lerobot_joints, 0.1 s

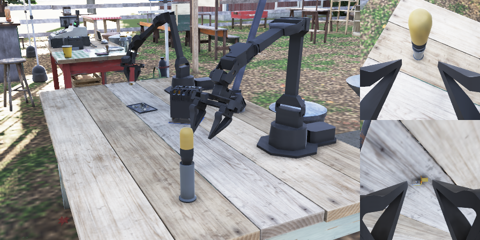R joints -60 14 111 15 59 65, 282 -762 32, 16 17 -97, -74 68 0, 42. L joints -21 -2 108 2 42 -2, 476 627 174, 50 17 -85, 34 -94 1, 61. Camera 897 1484 525, -36 -88 -31, -92 39 -2
{"right_j1.pos": -59.8, "right_j2.pos": 14.5, "right_j3.pos": 110.8, "right_j4.pos": 14.8, "right_j5.pos": 59.4, "right_j6.pos": 64.8, "right_grip.pos": 64, "left_j1.pos": -21.2, "left_j2.pos": -2.1, "left_j3.pos": 108.2, "left_j4.pos": 1.5, "left_j5.pos": 42.0, "left_j6.pos": -1.9, "left_grip.pos": 93}

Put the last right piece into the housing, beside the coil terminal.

{"right_j1.pos": -59.8, "right_j2.pos": 15.2, "right_j3.pos": 111.3, "right_j4.pos": 15.5, "right_j5.pos": 58.2, "right_j6.pos": 64.0, "right_grip.pos": 64, "left_j1.pos": -21.2, "left_j2.pos": -2.1, "left_j3.pos": 108.2, "left_j4.pos": 1.5, "left_j5.pos": 42.0, "left_j6.pos": -1.9, "left_grip.pos": 93}
